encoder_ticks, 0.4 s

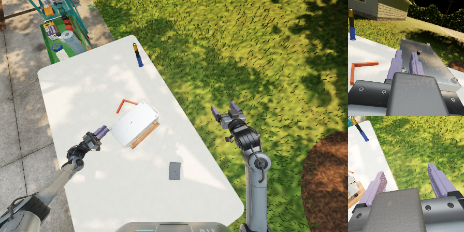R joints -17 7 7 129 -26 -47 19, 493 -238 1169, 87 15 -47, 18 -98 2, 86. L joints 1 46 -42 51 27 71 62, 432 411 989, 71 -70 7, -71 -71 6, 18. Torso joints 651. Base. Head 0 69. Camera 216 0 1759, 36 0 -93, 0 -100 0
1855,2125,2128,3520,1755,1510,2259,86,2059,2574,1574,2624,2353,2858,2752,18,651,0,0,2048,2049,2830

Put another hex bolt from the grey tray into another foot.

1806,2133,2020,3545,1825,1344,2139,17,1914,2798,1576,3031,2423,2491,2781,18,649,0,0,2048,2048,2830
